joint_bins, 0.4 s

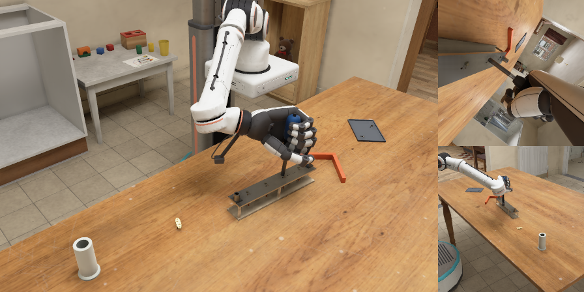R joints 55 64 52 -69 -115 10, 697 -433 159, 97 13 -19, -16 98 -14, 0, tips 49 92 145, 29 60 90, 7 56 92, -14 51 85, -31 49 81. Torso joints 448. Base. Camera 1114 -1167 717, -61 57 -55, 68 73 1

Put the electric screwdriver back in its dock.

128 128 128 128 128 128 0 128 128 128 128 128 128 128 128 128 128 128 128 128 128 128 128 128 128 128
